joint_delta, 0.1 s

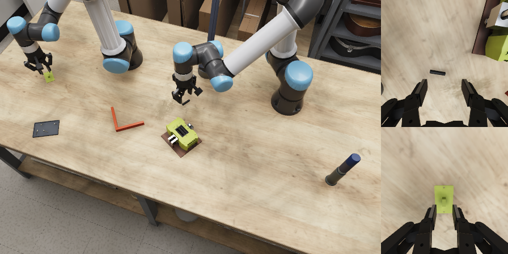R joints -73 4 134 138 90 59, 301 -759 59, 0 -1 -100, 74 -68 1, 30. L joints 52 9 120 129 90 -59, 244 -33 92, 0 1 -100, 93 -36 0, 62. Camera 1011 281 1221, -47 -18 -86, -34 94 -1

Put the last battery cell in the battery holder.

L522517516535497441500
